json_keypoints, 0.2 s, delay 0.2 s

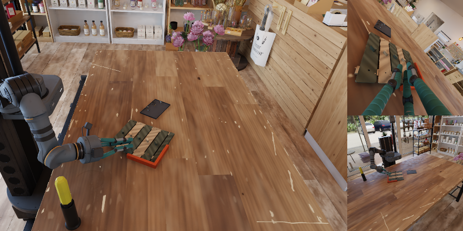R 534 -281 50, 82 51 -26, 27 6 96, 15. Base. Camera 624 -1090 802, 9 80 -60, 100 -6 6
{"arm": {"points": [435.2, -341.7, 81.6, 528.7, -281.8, 32.8, 538.3, -279.6, 66.7]}, "base": [0.0, 0.0, 0.000]}

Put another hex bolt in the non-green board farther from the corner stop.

{"arm": {"points": [458.3, -290.1, 127.2, 539.0, -233.3, 56.8, 558.1, -234.6, 86.5]}}
